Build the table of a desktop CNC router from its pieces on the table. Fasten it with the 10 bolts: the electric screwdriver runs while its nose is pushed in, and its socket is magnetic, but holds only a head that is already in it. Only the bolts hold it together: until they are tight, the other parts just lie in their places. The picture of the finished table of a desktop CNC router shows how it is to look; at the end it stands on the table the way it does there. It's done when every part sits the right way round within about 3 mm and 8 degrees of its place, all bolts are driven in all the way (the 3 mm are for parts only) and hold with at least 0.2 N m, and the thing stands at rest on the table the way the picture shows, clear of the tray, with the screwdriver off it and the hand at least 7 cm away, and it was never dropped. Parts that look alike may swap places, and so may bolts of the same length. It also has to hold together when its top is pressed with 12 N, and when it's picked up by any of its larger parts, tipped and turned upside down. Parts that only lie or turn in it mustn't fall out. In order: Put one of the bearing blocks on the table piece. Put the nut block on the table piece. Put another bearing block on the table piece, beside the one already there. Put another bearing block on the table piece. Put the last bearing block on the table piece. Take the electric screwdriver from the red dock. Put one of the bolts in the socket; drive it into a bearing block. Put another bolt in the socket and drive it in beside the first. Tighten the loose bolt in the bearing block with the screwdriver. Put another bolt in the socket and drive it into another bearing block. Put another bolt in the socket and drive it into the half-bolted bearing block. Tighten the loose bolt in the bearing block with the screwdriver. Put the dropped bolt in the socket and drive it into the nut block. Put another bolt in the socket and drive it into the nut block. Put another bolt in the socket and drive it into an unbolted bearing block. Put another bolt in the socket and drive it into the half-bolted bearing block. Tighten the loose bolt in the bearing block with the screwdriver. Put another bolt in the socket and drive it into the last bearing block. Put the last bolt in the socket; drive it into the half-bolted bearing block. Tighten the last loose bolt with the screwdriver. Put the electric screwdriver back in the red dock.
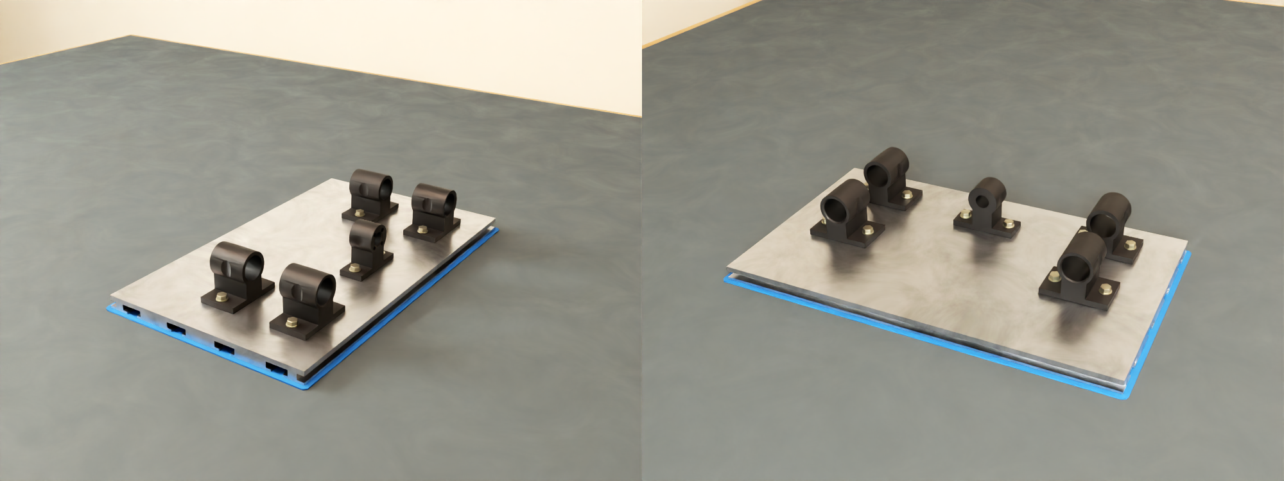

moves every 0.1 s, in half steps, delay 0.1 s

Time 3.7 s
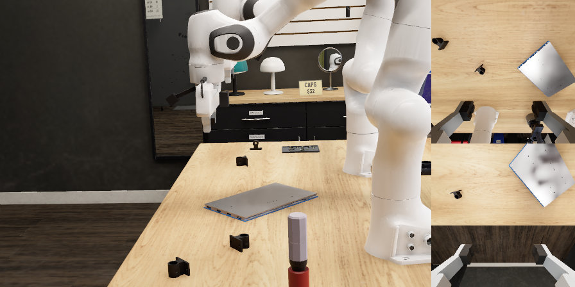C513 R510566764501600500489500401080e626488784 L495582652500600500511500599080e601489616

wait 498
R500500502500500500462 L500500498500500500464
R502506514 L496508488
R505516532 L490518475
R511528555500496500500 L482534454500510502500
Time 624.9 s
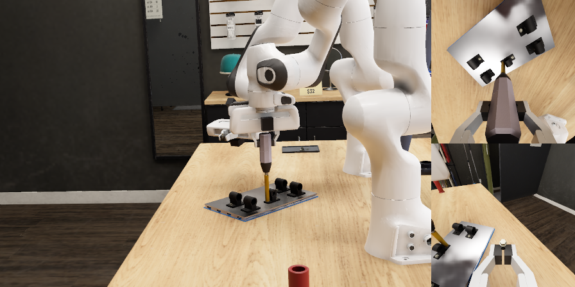C513 R502610747445520419418501557003e589496776 L533607700500600501599500513033e591490621

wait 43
L500504498
L500496498
L500484498
L500474498
L496452501
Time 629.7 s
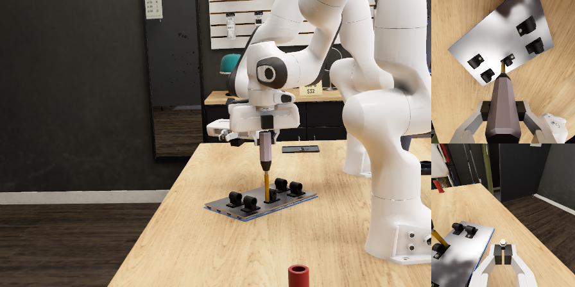C513 R502610747445520419418501557003e589496776 L533605699500600501599500513033e592490619

L493428505500498500500
L487414516500494500500
L474414539500486500500
L463418559500478500500
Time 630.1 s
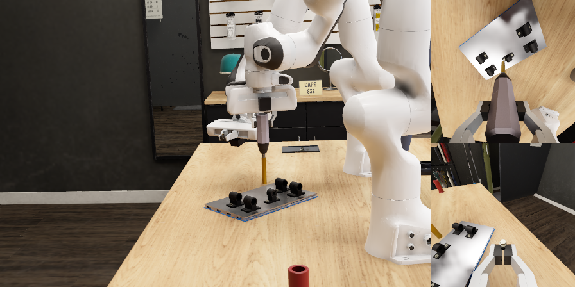C513 R502610747445520419418501557003e589496776 L530589703500600501598500518033e594489614

R500500500 L457424568500474500500
L455426572500474500500
L454430575500474500500
L452432577500472502500
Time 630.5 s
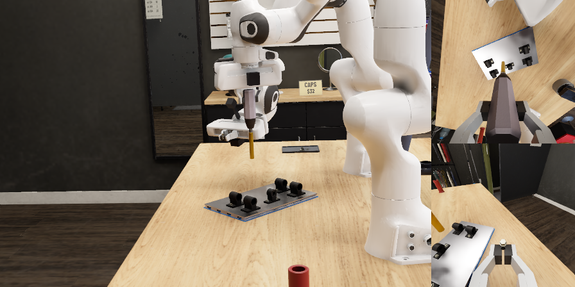C513 R502610747445520419418501557003e589496776 L521573718501600501593499537033e590491625

L450436577500472502500
L450442579500474502500e479530579
L450450579500474500500
L452462577500478502500
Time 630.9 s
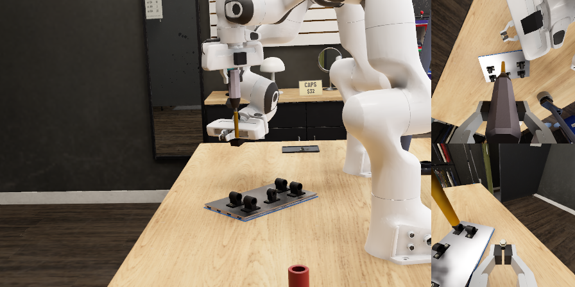C513 R502610747445520419418501557003e589496776 L511561735500600500583500556033e585497641

L454480566500482502500
L463494555502488502500
L472502539502494502500
L480502524
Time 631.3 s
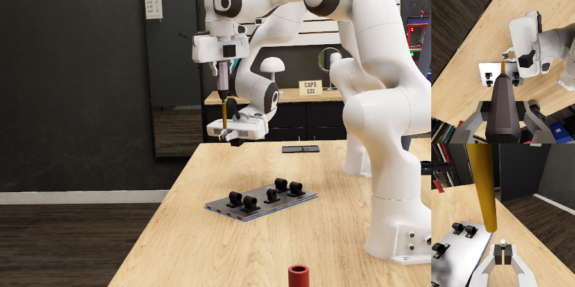C513 R502610747445520419418501557003e589496776 L503559747499600501577500563033e579506654

hold
L498498500500500500500
hold
L500498500
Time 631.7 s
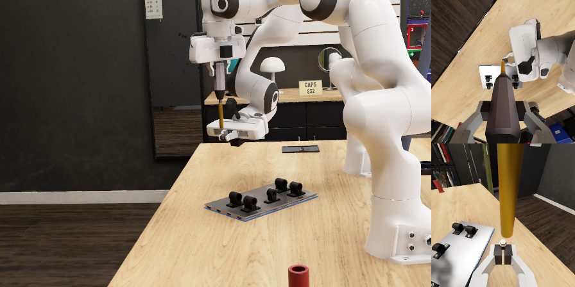C513 R502610747445520419418501557003e589496776 L502559748499600501577500563033e578508655

hold
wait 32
L502502500
L504508497
L503512495
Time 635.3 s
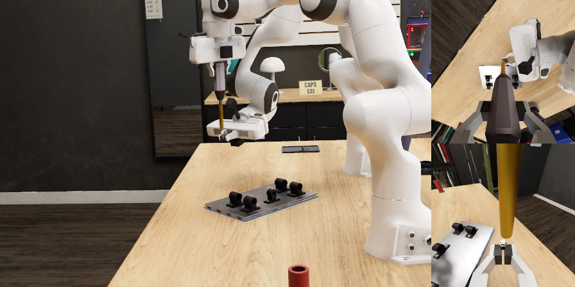C513 R502610747445520419418501557003e589496776 L502560748499600501577500563033e579507655

L501512496
L502508500
L502506500
L500504500
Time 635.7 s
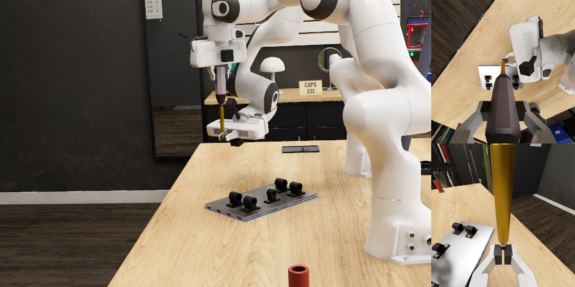C513 R502610747445520419418501557003e589496776 L502563747499600501577500563033e579507654

L500504500
L500502500
L500502500
R500498500 L500500500500510500500
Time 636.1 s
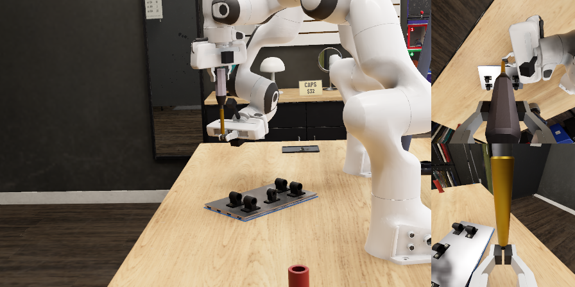C513 R502610747445520419418501557003e589496776 L502564747499600501577500563033e579507654

L500500500500526500500
L500500498500538500500
L500502498502540500500
L500502500500538500500
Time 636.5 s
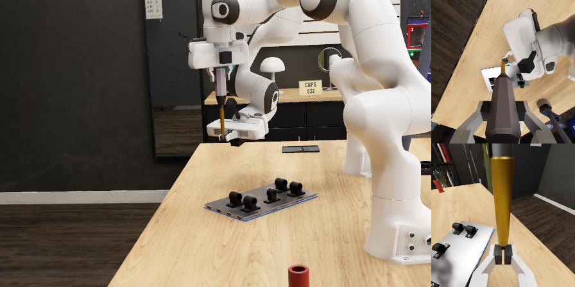C513 R502610747445520419418501557003e589496776 L502564747500600501589500546033e579507654

L502502502500538500500
L502500502500538500500
L500500500500538500500
L500498500502538498500
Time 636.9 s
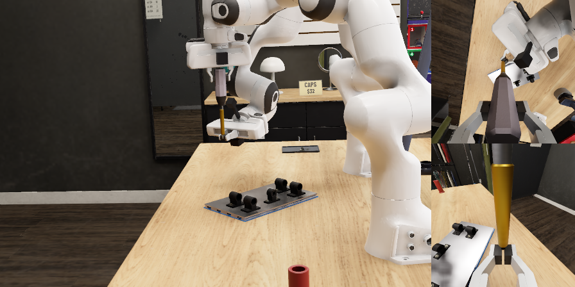C513 R502610747445520419418500557003e589496776 L503564747500600501598500519033e578507653

L500498498502538498500
L500498500500538500500
L502498502500538500500e503502504
L500498500500538500500
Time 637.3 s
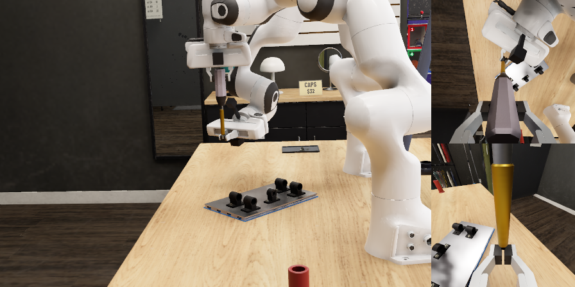C513 R502610747445520419418500557003e589496776 L502564747500600501599500486033e577507653

L500498500500538500500
L502500500500538500500
L500500500500538500500
R500500500 L500498498500526500500
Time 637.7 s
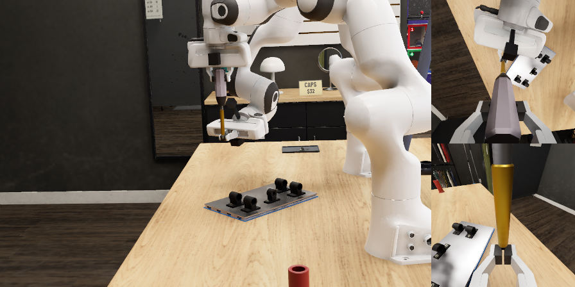C513 R502610747445520419418500557002e589496776 L503564747501600501591500458033e577507653

L500498500500510500500
hold
L500498500500500500500
hold
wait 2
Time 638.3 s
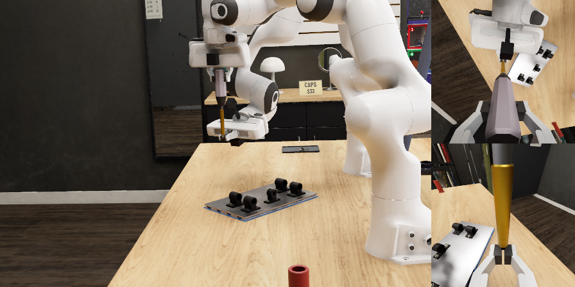C513 R502610747445520419418500557003e589496776 L503564747501600501589500454033e577506652

hold
hold
hold
L500498500500502500500
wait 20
R500500500500500500519
hold
hold
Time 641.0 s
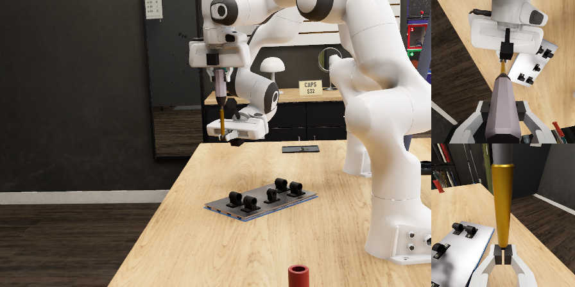C513 R502610747445520419418500557003e589496776 L503564747501600501588500453033e577506652

hold
R505500507 L495498493
R514496522 L486500480
R524492545500500500488 L493504461500496500500
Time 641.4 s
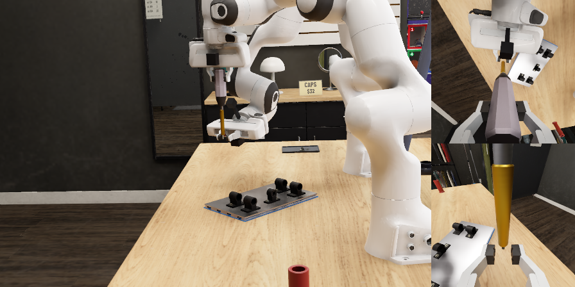C513 R503610748445520419418501557022e590496777 L502564746501600501588500453033e577506652

R534492571 L520512440500488500500
R536496591504502497500 L549518431500480500500
R528502605511508494500 L575526437500474500500
R518508608516512489500 L590530446498472498500
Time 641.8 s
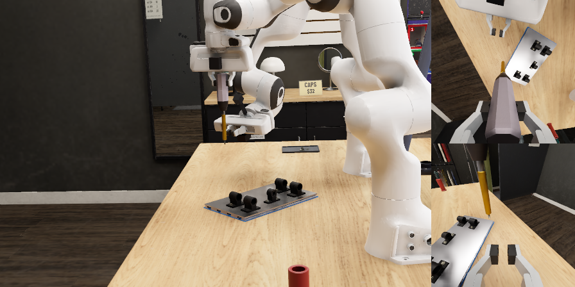C513 R509609761444521420418500557009e594494784 L506567736500600502592500461033e581499643

R513512611521518482500 L595530452498470498500
R511514614525522478500 L594530454498470498500
R513514613525522478500 L594530456500470498500
R517516613525522478500 L594534458500470498500
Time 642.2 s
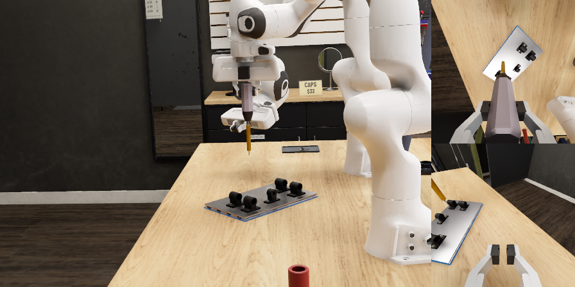C513 R513611787438540433427501568009e603491794 L527575724500600502599500485033e592491625

R521516612524522476500 L590538458500470498500
R527516611524522474500 L587548461498474498500
R534516608524522474500 L577560465498476498500
R542516605522524472500e528498522 L558568474498482498500
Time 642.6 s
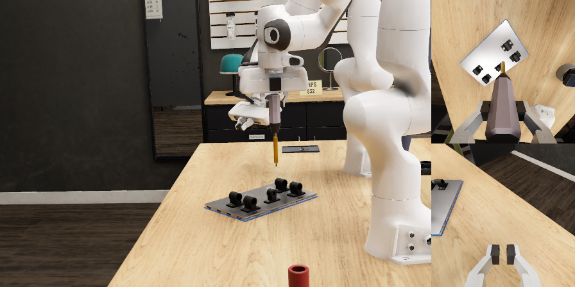C513 R519615810438561451438501579009e609490798 L546585715500600502600500507033e597489615

R551516601522524472500 L530570487
R557516596519522470500 L510560498500498500500
R562516591517522471500 L500544500
R569516588517524471500 L500524500
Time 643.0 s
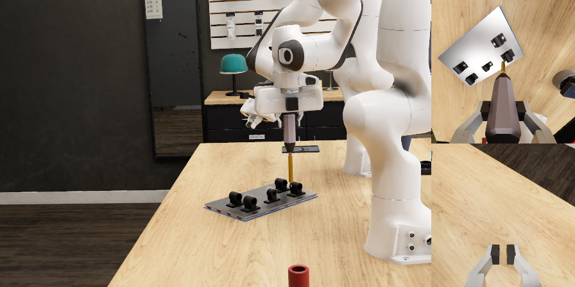C513 R530618831446578469452501588009e614490801 L552599712500600501599500513033e596489619

R575514585517524469500 L500510500
R580514580515522469500
R585516573513522467500
R590516566513522467500
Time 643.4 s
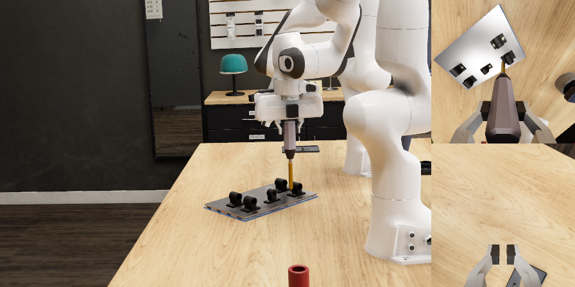C513 R547622848461591485467501594009e619490802 L552601713500600501599500513033e596489620

R595516559511522468500
R598518554509522468500
R600528552509522466500
R591544546507520468500
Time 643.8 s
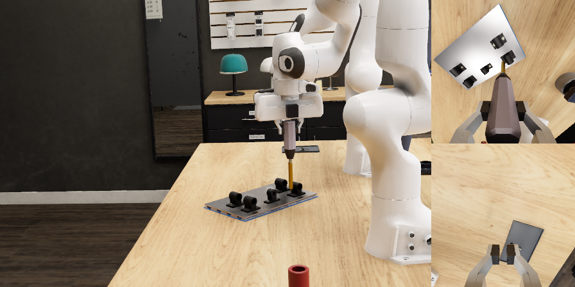C513 R564625859480598495481501598009e620490802 L552601713500600501599500513033e596489620

R577566536504518475500
R555576527503512481500
R529578515502506488500
R509570505
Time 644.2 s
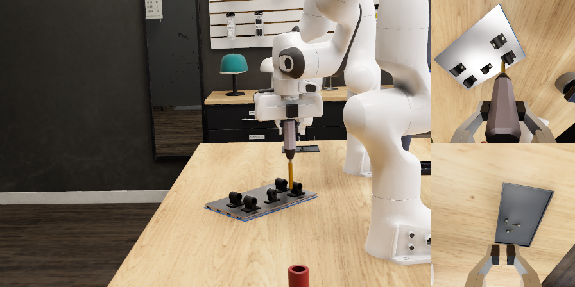C513 R581636867498600499494501600009e603493807 L552601713500600501599500513033e596489620

R502554498502502498500
R502532498
R500514500
hold
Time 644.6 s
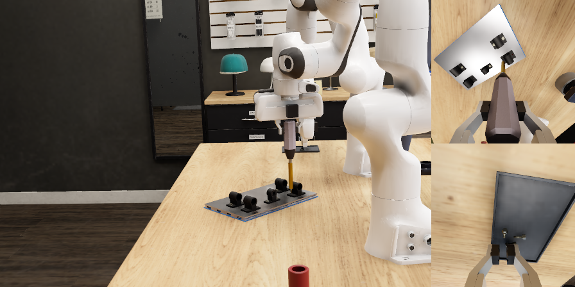C513 R582648867500600499495501600009e590500815 L552601713500600501599500513033e596489620

hold
hold
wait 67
R500504500500504500500 L503500504
R500510500500510500500 L503504506
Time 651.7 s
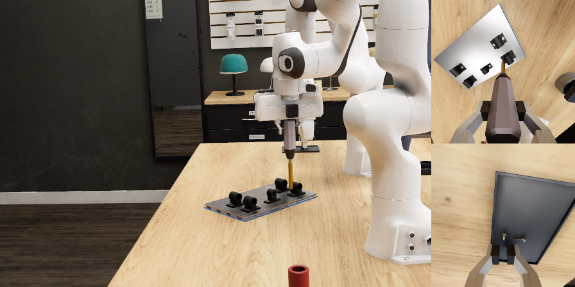C513 R582648867500600500496500600009e590501815 L552601713500600501599500513033e596489620

R500512500 L505504505
R500512500500504500500 L502504502
R498508500
R498508500 L500502500
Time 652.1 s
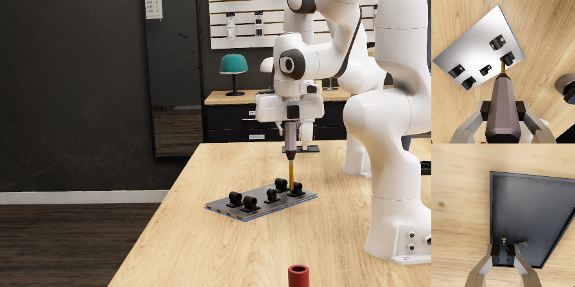C513 R582651867500600499500501600009e588502817 L553602713500600501599500513033e596490621

R500506502
L500500500
R500504500
L500500500
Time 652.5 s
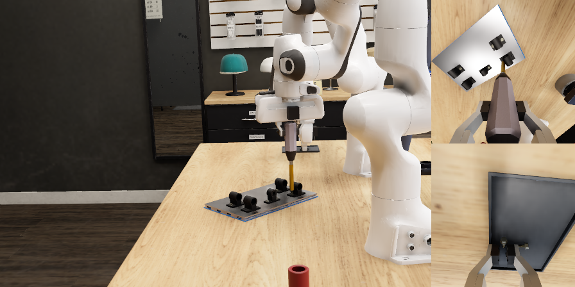C513 R582652867500600500500500600010e587503818 L553603713500600501599500513033e596490622

hold
L500500500
L500500500
L500502500
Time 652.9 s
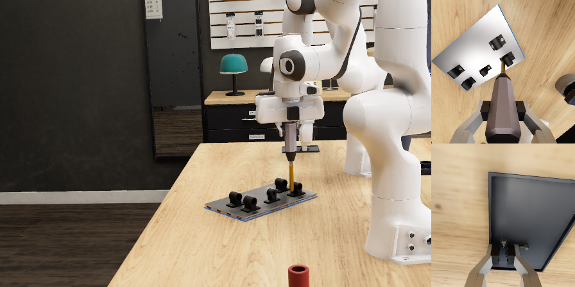C513 R582652867500600500500500600010e587503818 L553603713500600501599500513033e596490622

hold
hold
hold
hold
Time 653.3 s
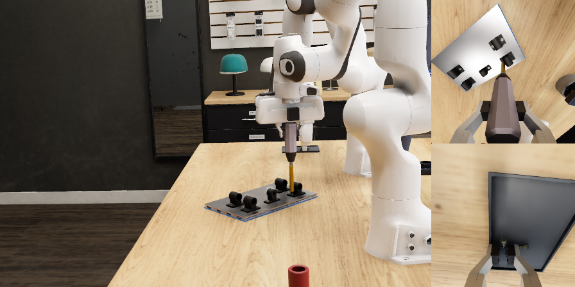C513 R582652867500600500500500600010e587503818 L553604713500600501599500513033e595490622

hold
hold
hold
hold
hold
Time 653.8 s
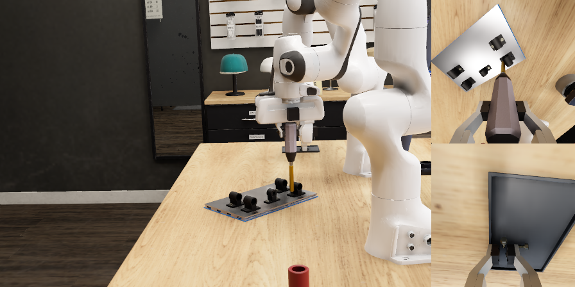C513 R582652867500600499500501600010e587503818 L553604713500600501599500513033e595490622

hold
hold
hold
hold
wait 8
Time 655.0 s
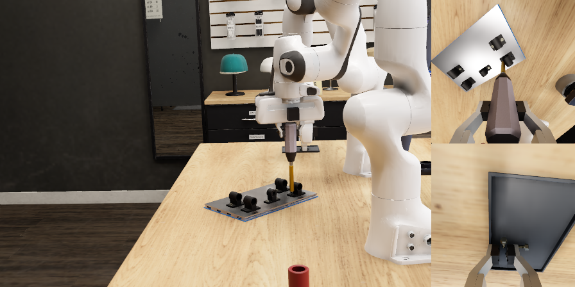C513 R582652867500600499500501600010e587503818 L553604713500600501599500513033e595490622

hold
hold
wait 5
R500498500500500500503
R502484500500498500503 L500502500
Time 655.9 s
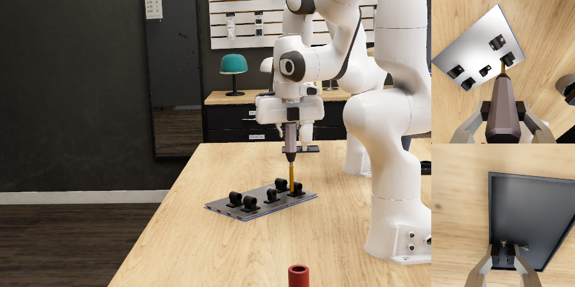C513 R582652867500600499500501600009e588503818 L553604713500600501599500513033e595490622

R502478502500488500503 L500504498
R501484506500468500497
R503496508500452500500 L500500500
R503500506500446500500 L500500500
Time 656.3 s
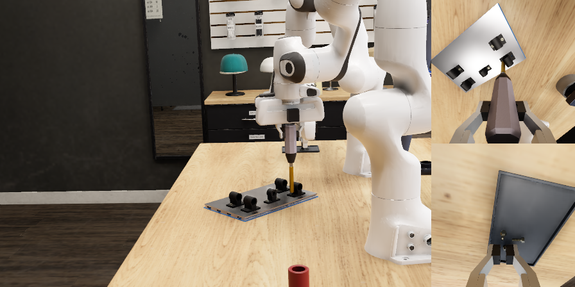C513 R582649868500600499484501599005e590501816 L553604713500600501599500513033e595490622

R503500506500444500500
R503498506500442500500 L500500500
R505498507500442500500 L500500500
R503500506500442500500 L500502500
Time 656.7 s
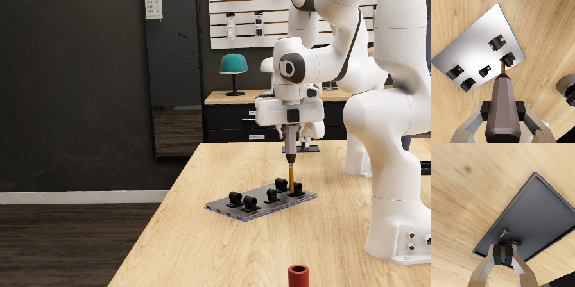C513 R583648869500600499440501580005e593501818 L553605713500600501599500513033e595490623

R503500506500444500500
R503500506500444500500 L500502500
R503500508500444502500
R503500506500442500500
